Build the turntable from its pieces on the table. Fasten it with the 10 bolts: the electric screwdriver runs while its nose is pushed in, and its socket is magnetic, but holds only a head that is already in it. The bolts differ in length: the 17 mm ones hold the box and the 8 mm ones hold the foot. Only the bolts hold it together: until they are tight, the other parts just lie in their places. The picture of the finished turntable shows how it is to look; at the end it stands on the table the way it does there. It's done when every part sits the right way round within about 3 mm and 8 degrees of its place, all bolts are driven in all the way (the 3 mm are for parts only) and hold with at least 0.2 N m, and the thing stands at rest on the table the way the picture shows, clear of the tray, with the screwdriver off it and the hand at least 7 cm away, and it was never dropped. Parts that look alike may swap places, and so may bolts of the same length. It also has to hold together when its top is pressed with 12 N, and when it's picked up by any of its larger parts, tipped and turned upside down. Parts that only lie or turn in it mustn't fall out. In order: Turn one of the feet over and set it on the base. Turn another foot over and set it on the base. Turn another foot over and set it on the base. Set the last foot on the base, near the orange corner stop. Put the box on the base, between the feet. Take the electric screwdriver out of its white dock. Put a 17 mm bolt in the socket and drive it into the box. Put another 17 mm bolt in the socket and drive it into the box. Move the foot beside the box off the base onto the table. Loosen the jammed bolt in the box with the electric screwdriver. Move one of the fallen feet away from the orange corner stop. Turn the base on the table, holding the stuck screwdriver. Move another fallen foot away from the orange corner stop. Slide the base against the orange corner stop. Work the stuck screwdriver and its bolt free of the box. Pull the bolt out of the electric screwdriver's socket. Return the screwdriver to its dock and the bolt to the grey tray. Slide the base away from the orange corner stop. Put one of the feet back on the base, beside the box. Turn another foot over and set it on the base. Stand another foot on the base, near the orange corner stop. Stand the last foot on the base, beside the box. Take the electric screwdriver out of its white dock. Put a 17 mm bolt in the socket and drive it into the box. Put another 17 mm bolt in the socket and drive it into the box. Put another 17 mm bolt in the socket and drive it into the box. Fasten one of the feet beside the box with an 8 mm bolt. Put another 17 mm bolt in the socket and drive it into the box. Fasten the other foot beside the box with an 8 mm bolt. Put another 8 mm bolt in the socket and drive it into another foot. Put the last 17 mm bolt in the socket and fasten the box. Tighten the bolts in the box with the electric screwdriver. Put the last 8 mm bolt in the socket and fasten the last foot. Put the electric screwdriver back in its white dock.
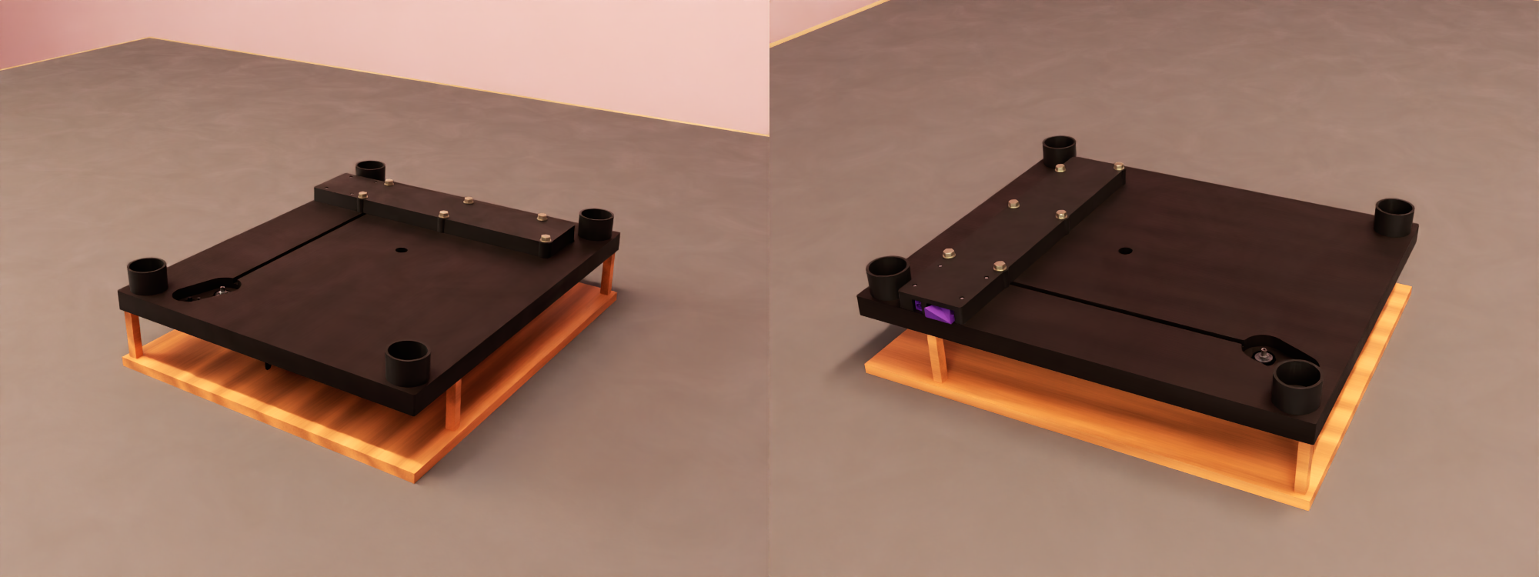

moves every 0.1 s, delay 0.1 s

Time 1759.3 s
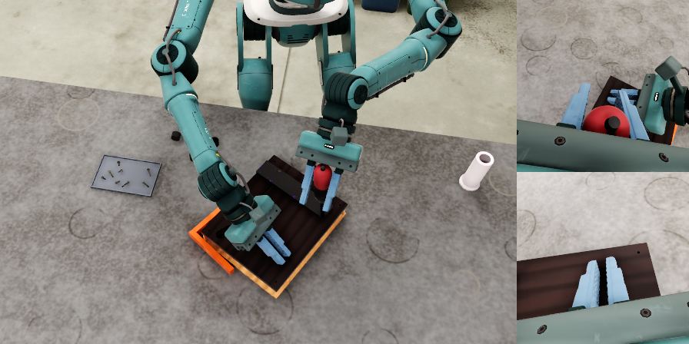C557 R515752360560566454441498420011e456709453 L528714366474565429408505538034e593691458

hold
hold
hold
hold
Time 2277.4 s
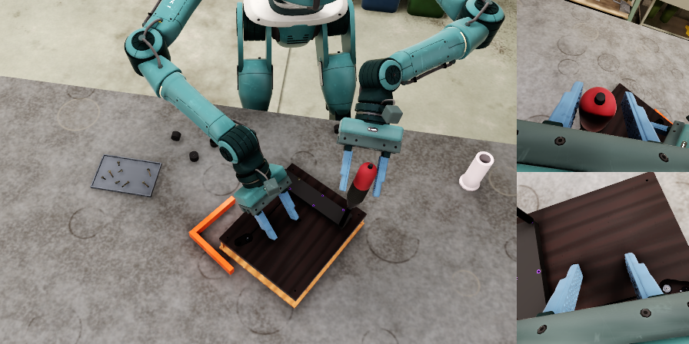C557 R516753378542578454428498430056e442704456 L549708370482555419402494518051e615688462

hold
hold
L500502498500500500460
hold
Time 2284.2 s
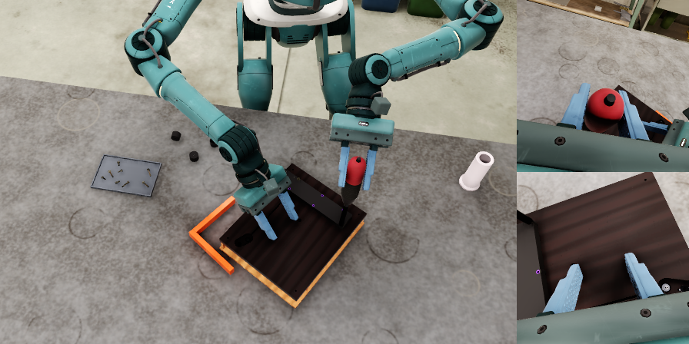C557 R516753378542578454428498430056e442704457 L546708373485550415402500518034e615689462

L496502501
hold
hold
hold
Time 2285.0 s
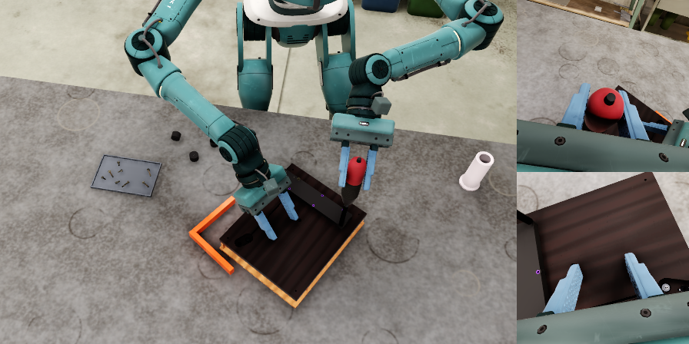C557 R516753378542578454428498430056e442704457 L546708373484550415402499518034e615689462

L493503504
L492503504502501497500
L492503503502500497500
L492503503502500497500
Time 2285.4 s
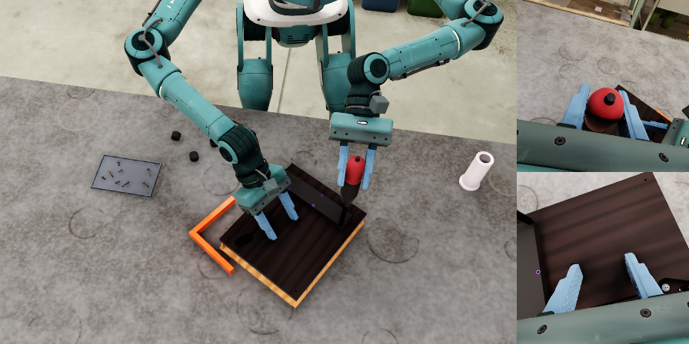C557 R516753378542578454428498430056e442704457 L546708373485550415402501518034e614689462

L492502503
L492502502502501497500
L492502502
L491502502
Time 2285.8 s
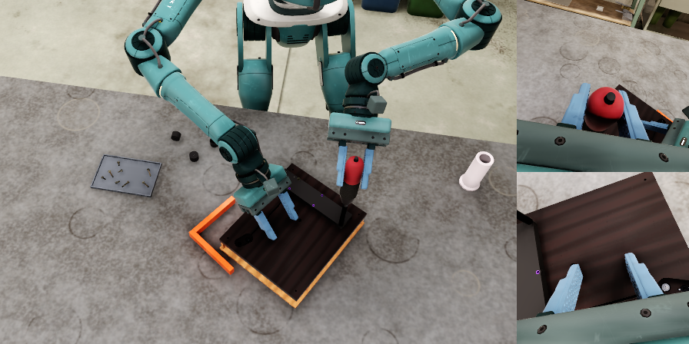C557 R516753378542579454428498430056e442704457 L545708373486551415401502517033e614688462

L491503501502501497500
L491503501502501497500
L492502502
L492502502501502497500
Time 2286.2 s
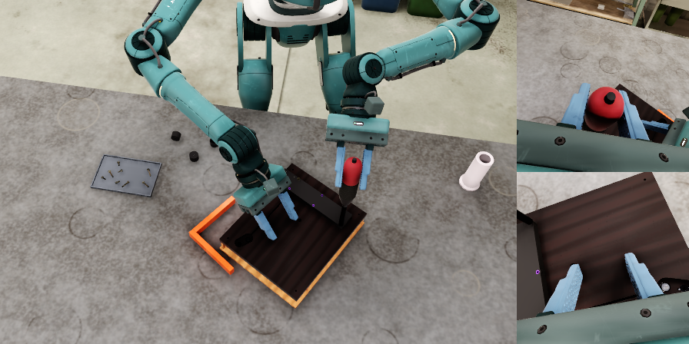C557 R516753378542578454428498430056e442704457 L545708373487552415401503517034e613688462

L491502501
L491502501501501496500
L491502501
hold
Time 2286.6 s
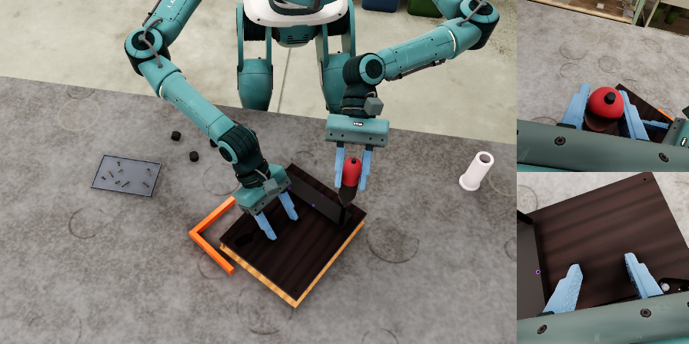C557 R516753378542578454428498430056e442704457 L544708373487552416402504517034e612688461

L492502501
hold
hold
hold
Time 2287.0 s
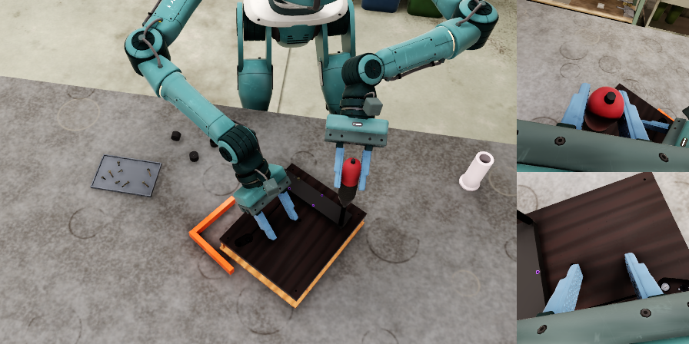C557 R516753378542578454428498430056e442704457 L544708373487552416402504517034e612688461

L492502502501501497500
hold
hold
hold
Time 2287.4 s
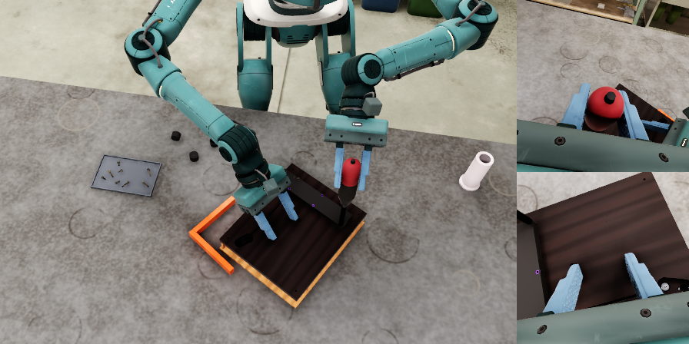C557 R515753378542578454428498430056e442704457 L544708373488552416402504517034e612688461

hold
hold
hold
hold
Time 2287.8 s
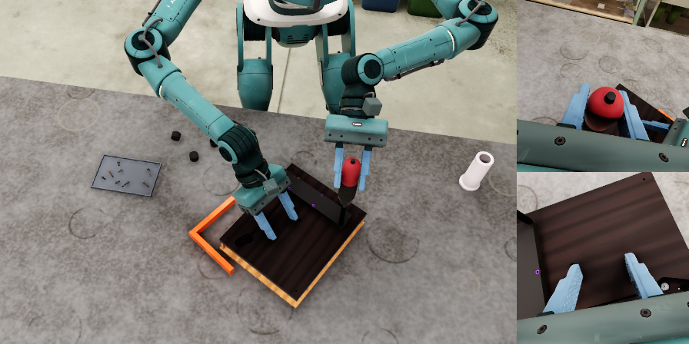C557 R515753378542578454428498430056e442704457 L544708373488552416402504517034e611688461

hold
hold
hold
hold
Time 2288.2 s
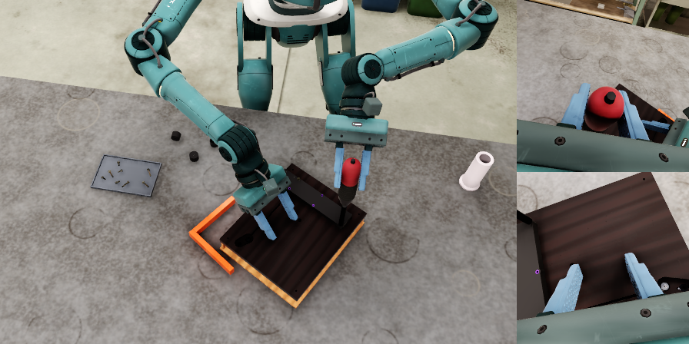C557 R515753378542578454428498430056e442704457 L544708373487552416402504517034e611688461

hold
hold
hold
hold
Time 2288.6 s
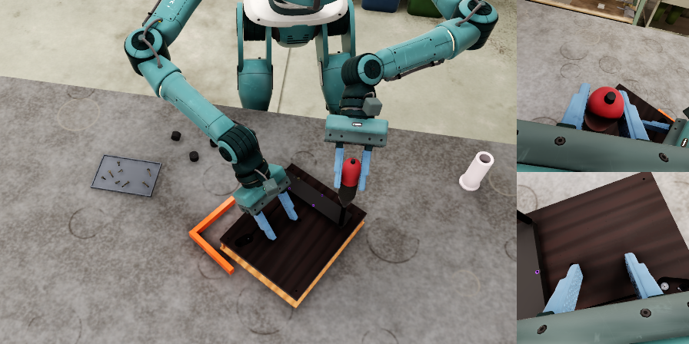C557 R515753378542579454428498430056e442704457 L544708373487552416402504517034e612688461

hold
hold
hold
hold
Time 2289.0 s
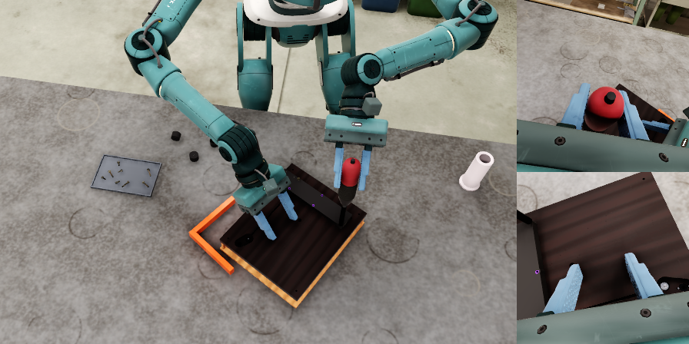C557 R515753378542579454428498430056e442704457 L544708373487552416402504517034e611688461

L491502503
hold
L490502502502501497500
L490502501502501496500
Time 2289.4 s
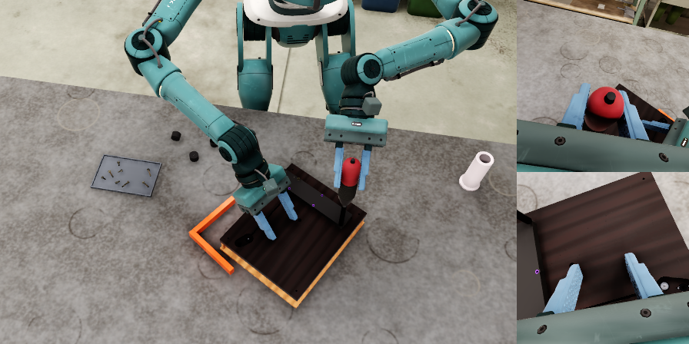C557 R515753378542579454428498430056e442704457 L544708373488552415402504517034e611688461

L490502501
L491502501502501497500
L491502501502501497500
L490502501
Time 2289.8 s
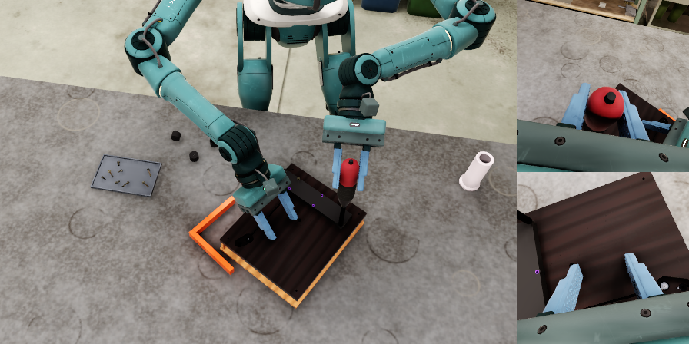C557 R515753378542579454428498430056e442704457 L544708372489553416402505517034e610687461

L490502500502502497500
L490502500502502496500
L491502500502501497500
L492502500
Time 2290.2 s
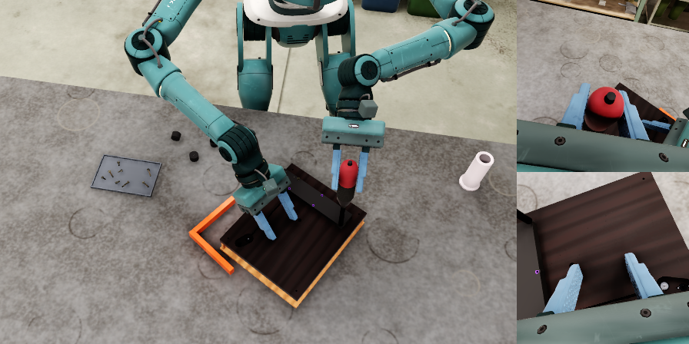C557 R515753378542579454428498430056e442704457 L543708372489554417402506517034e609687461

L492502500502501497500
L493502499
hold
L492501499502501497500
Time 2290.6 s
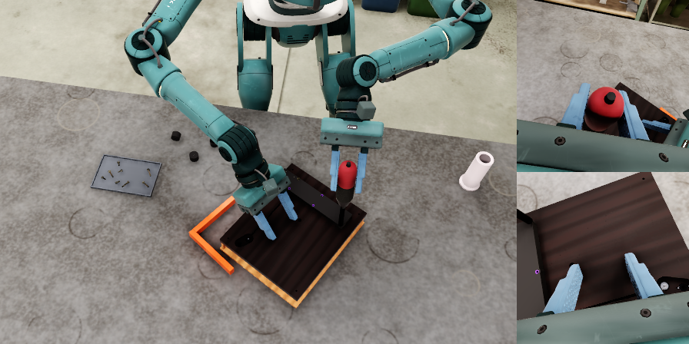C557 R515753378542579454428498430056e442704457 L542708371489555417402507517034e608687460

hold
L493502500
L493501501
hold
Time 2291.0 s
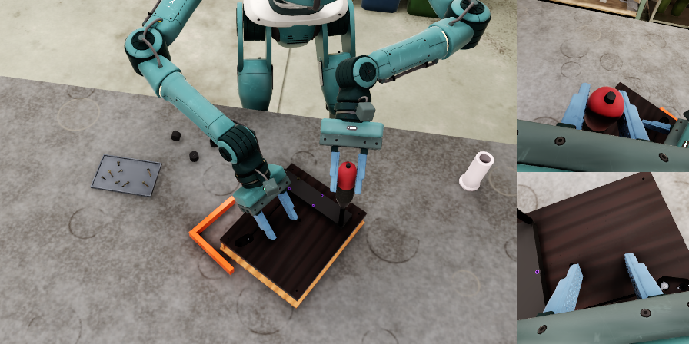C557 R515753378542579454428498430056e442704457 L542708371490556418402507517034e607686460

hold
hold
hold
hold
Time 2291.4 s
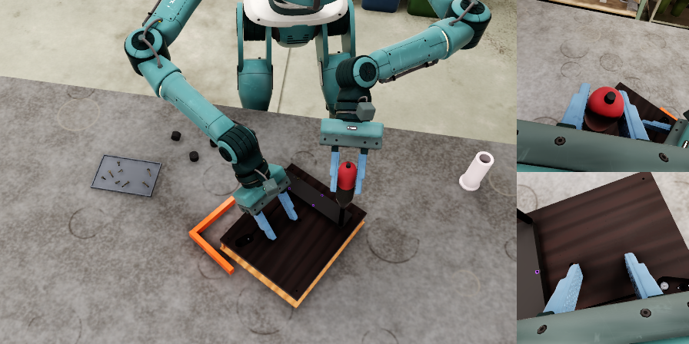C557 R515753378542579454428498430056e442704457 L542708371490556418402507517034e607686460

hold
hold
hold
hold
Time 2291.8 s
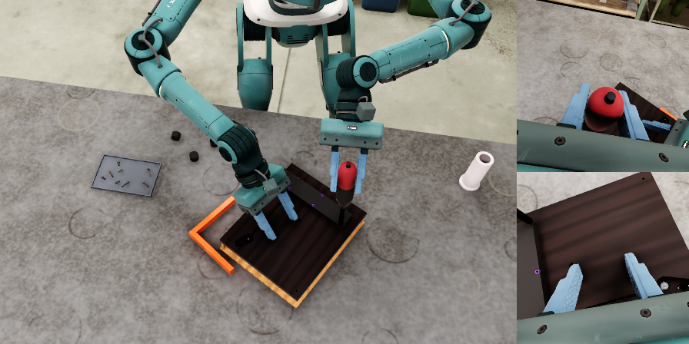C557 R515753378542579454428498430056e442704457 L542708371489555417402507517034e607686460

hold
hold
hold
hold
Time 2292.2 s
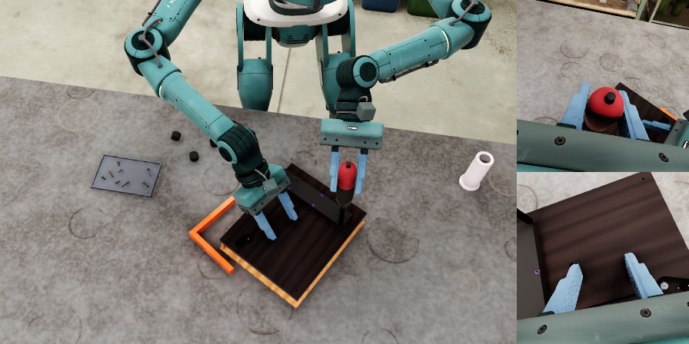C557 R515753378542579454428498430056e442704457 L543708371489555417402507517034e607686460

hold
hold
hold
hold
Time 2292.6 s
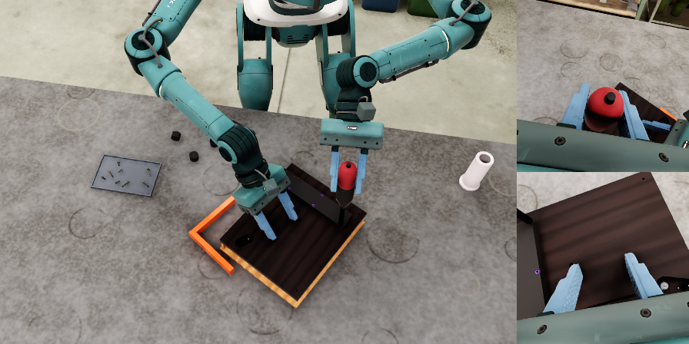C557 R515753378542579454428498430056e442704457 L542708371490555417402507517034e607686460

hold
hold
L493502499
L493502498503501497500
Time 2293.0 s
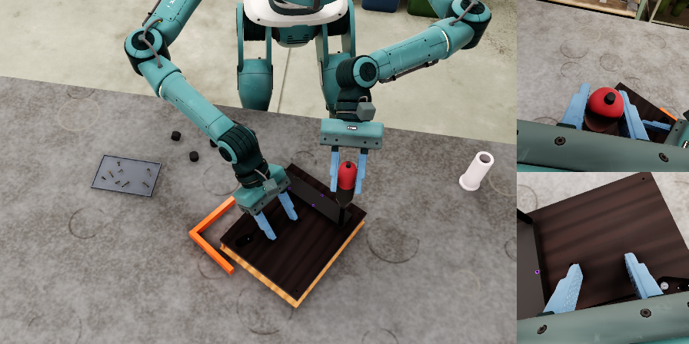C557 R515753378542579454428498430056e442704457 L543708371489555417402507517034e607686460

L493502496504501497500
L494503495504501497500
L495503494504501497500
L495503493505501497500
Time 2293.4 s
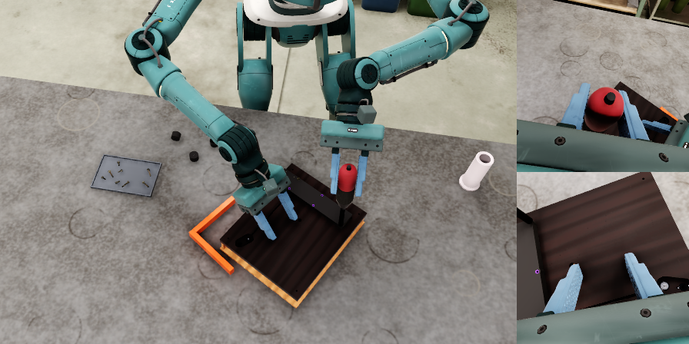C557 R515753378542579454428498430056e442704457 L542708369489558419402507518034e606686460

L495503493
L495503495503500496500
L495503496503500496500
L495503496
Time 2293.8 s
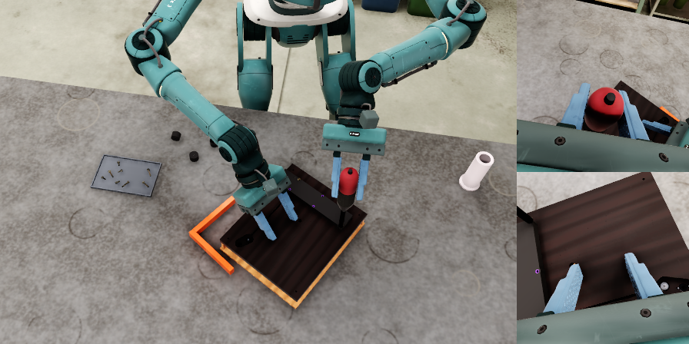C557 R515753378542578454428498431056e442704457 L543708368489560421402506517034e604686460

L495503496503501497500
L496503495
hold
L497503496
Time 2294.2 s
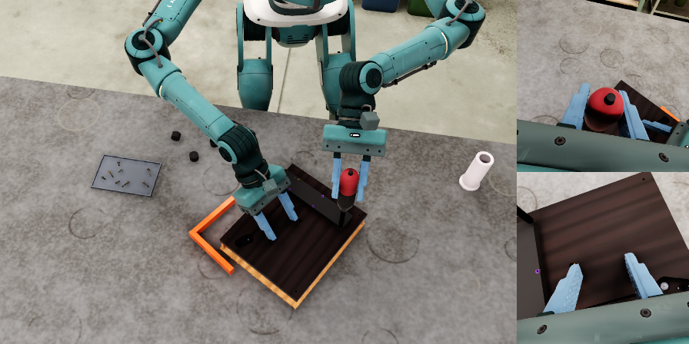C557 R515753378542578454428498431056e442704457 L543709367489561422402505518034e604686460

L497503496503501497500
L497503495
L497503495
L498503495503500497500
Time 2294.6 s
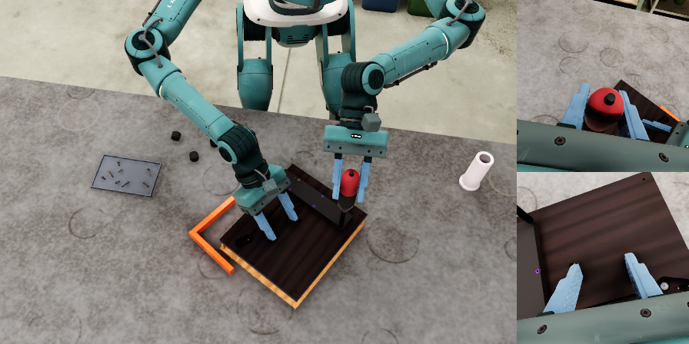C557 R515753378542578454428498431056e442704457 L543709367488562423402504518034e604686460

hold
hold
hold
hold
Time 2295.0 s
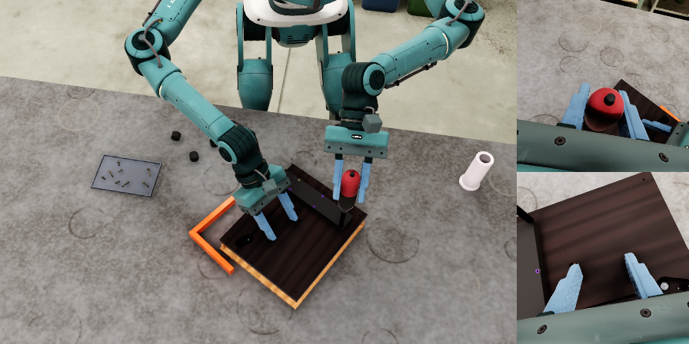C557 R515753378542578454428498431056e442704457 L543709367488563423402504518034e603686460

hold
hold
hold
hold
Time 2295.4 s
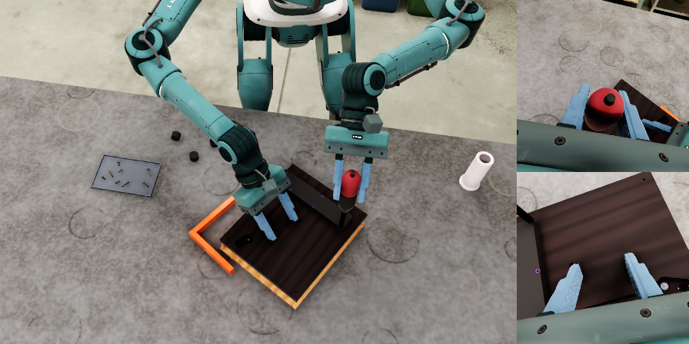C557 R515753378542578454428498431056e442704457 L543709367488563423402504518034e603686460

hold
hold
hold
hold
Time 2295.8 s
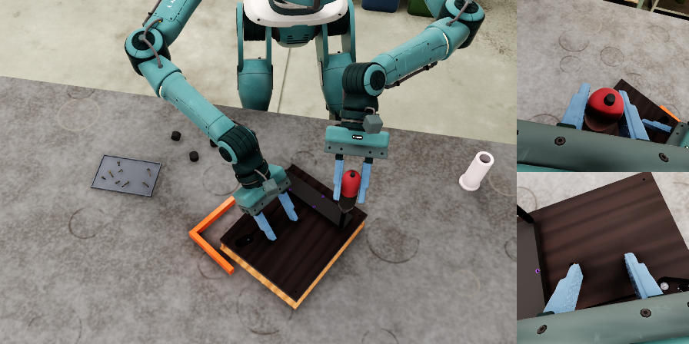C557 R515753378542578454428498431056e442704457 L544709367488563423402504518034e603686460

hold
hold
hold
hold
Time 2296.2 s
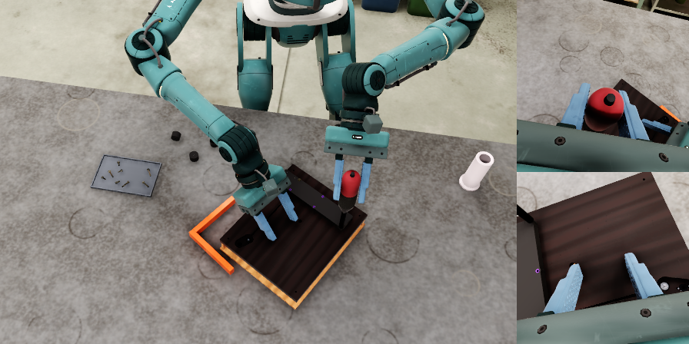C557 R515753378542578454428498431056e442704457 L544709367488563423402504518034e603686460

hold
hold
hold
hold
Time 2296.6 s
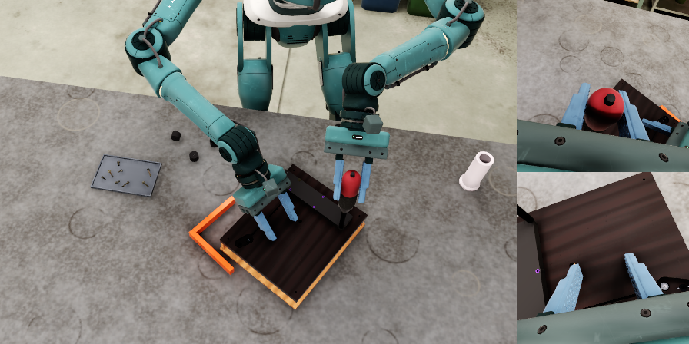C557 R515753378542578454428498431056e442704457 L544709367488563423402504518034e603686460

hold
hold
hold
L498503495
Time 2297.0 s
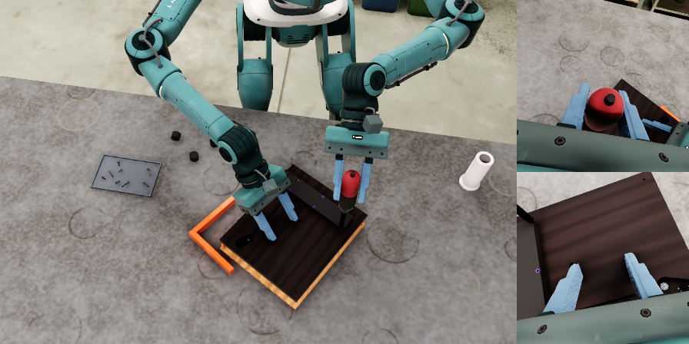C557 R515753378542578454428498431056e442704457 L544709367488563423402504518034e603686460

L499503494502501497500
R499518502 L500503492502500498500
L501503492502500498500
R498519502 L501503492502500498500
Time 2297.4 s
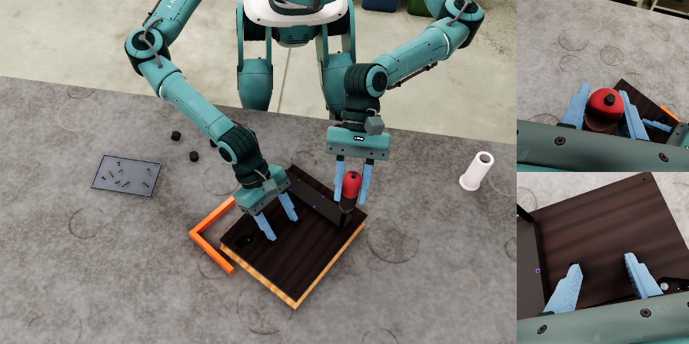C557 R515753377542578454428498431056e442704457 L544709366488564424402502518034e603686459

L502503492502500498500
L503503493502500498500
L502503494501501498500
L502503495
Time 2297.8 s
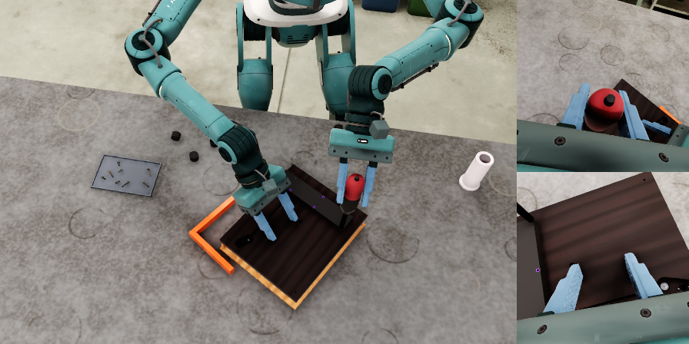C557 R515753377542578453428498431056e442704457 L545709365486565426402500518034e603686460

L501503495501500497500
L502503495
L503503496501500498500
hold
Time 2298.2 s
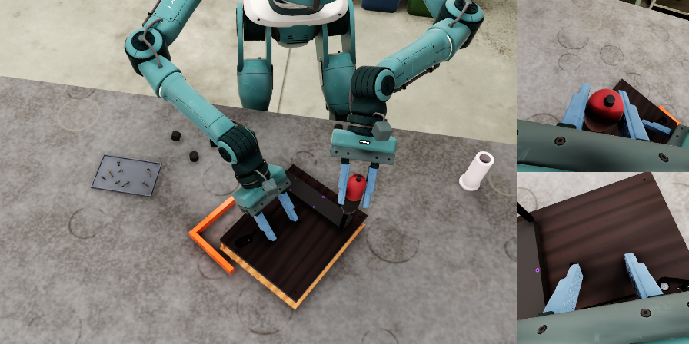C557 R515753377542578453428498431056e442704457 L545709365486565426402499518034e604686460

L503504496
L504504496501500498500
hold
L505504497
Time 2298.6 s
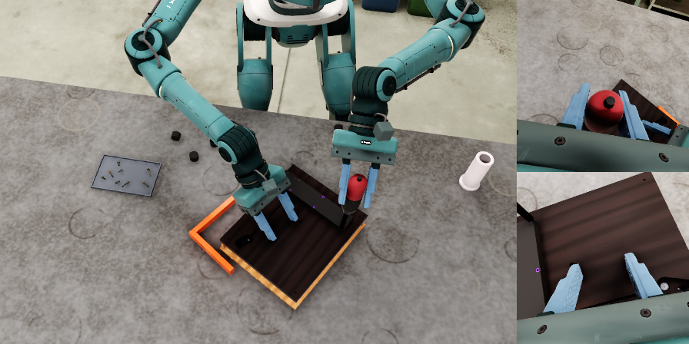C557 R515753377542578453428498431056e442704457 L546709364484565426402498519033e604686460

L504503497501499498500
hold
hold
hold
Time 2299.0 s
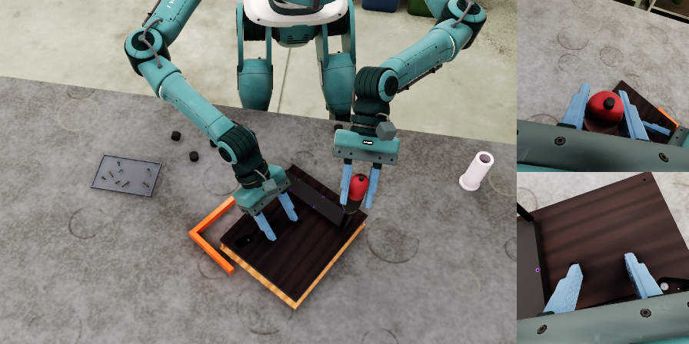C557 R515753377542578453428498431056e442704457 L546709364484565425402497518034e605686460

hold
L503504497502500497500
L502504498
hold
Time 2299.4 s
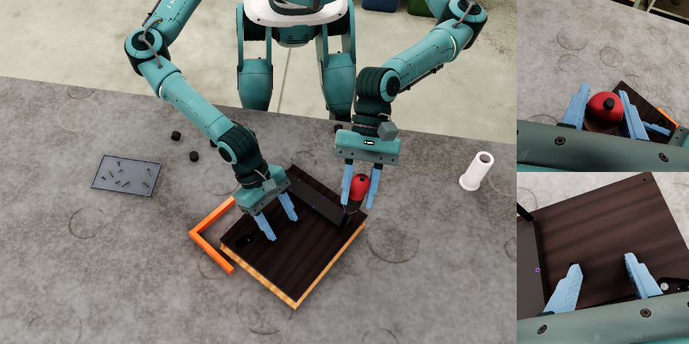C557 R515753377542578453428498431056e442704457 L547709364484565425402496518034e605687460

hold
hold
hold
hold
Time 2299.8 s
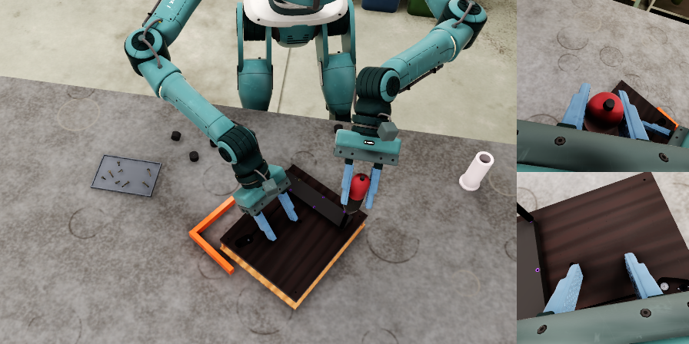C557 R515753377542578453428498431056e442704457 L547709364484565425402496518034e605686460

hold
hold
hold
hold
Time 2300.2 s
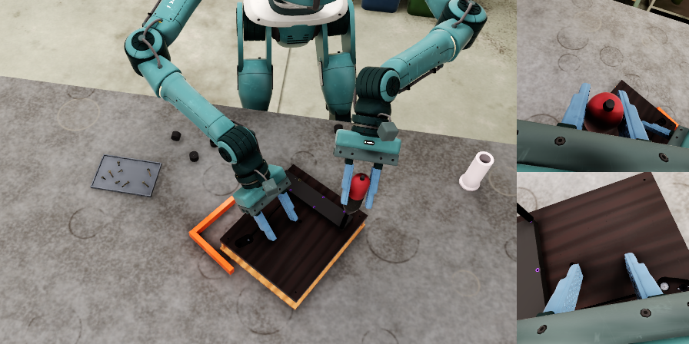C557 R515753377542578453428498431056e442704457 L547709364485565426402497518034e605686460

hold
hold
hold
hold
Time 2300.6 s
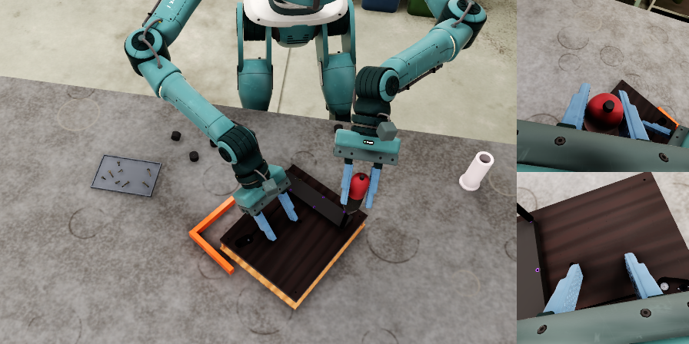C557 R515753377542578453428498431056e442704457 L547709364484565426402497518034e605686460

hold
hold
hold
hold
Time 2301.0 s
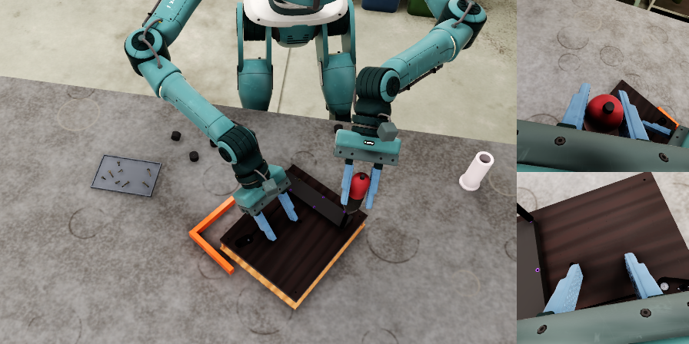C557 R515753377542578453428498431056e442704457 L547709364484565426402497518034e605686460

L503504498
L505504498502500498500
L507504498502500499500
L507503498501500499500
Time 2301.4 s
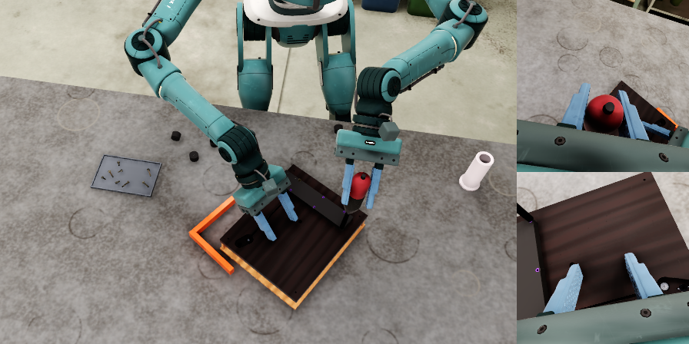C557 R515753377542578453428498431056e442704457 L548709364483564425402495518034e607687460

L507504498500500499500
L508504499500500500500
L507504498e506497501
L505504498501500498500
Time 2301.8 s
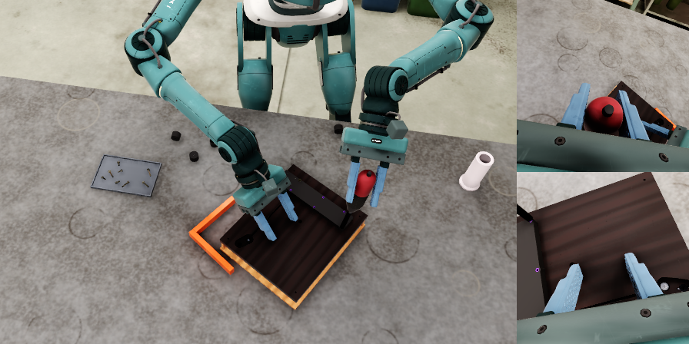C557 R515753377542578453428498431056e442703457 L550709365481563425402492518034e610687461

L504505498500500498500
L504504499500500498500
L505504498500500498500
L505504498
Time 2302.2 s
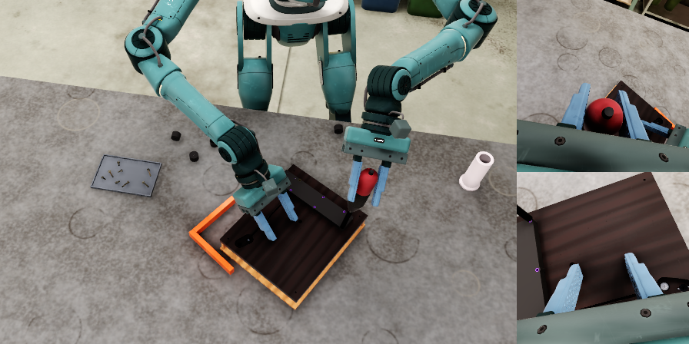C557 R515753377542578453428498431056e442703457 L550709366480562424402490518034e612688461

hold
L504504498500500498500
hold
L504504499
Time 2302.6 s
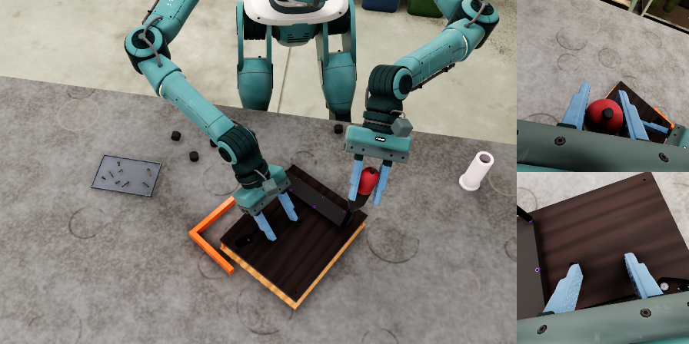C557 R515753377542578453428498431056e442703457 L550709366479561424402490518034e613688462

L504504499500499497500
L505504499
hold
L504504497501500498500
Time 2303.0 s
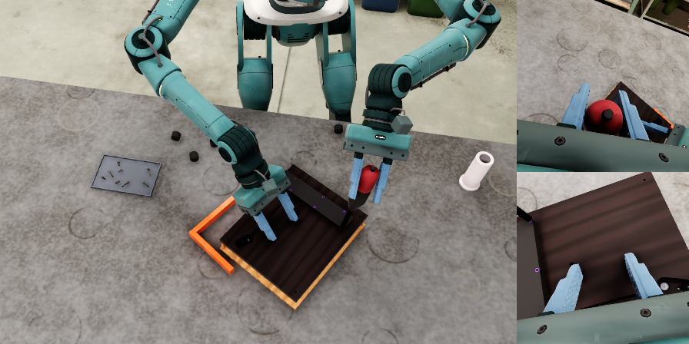C557 R515753377542578453428498431056e442703457 L551708367479560423402490518034e614688462

hold
hold
hold
hold
